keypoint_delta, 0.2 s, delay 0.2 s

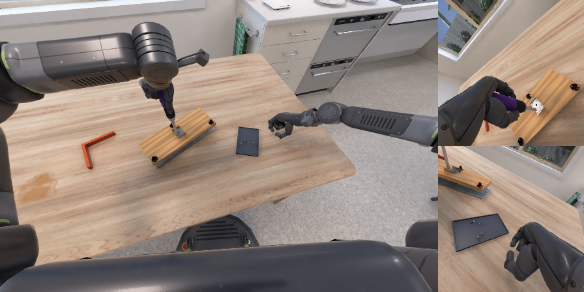R 242 519 388, -27 95 -15, -54 -2 84, 2, tips 17 35 106, 18 59 107, 6 43 74, -10 40 66, -22 39 60. L -165 339 365, -8 99 -8, 49 -4 -87, 23, tips 14 -27 124, 23 -65 125, 6 -64 125, -10 -43 56, -22 -42 51. Base. Head -3 53. Camera 554, 0 85 53, 100 0 0

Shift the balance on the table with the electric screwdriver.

R500500500497500504502500496t500500500i500500500m500500500r500500499l500500500 L501499496493500513507499487t502476492i498515495m500507497r500500500l500500500
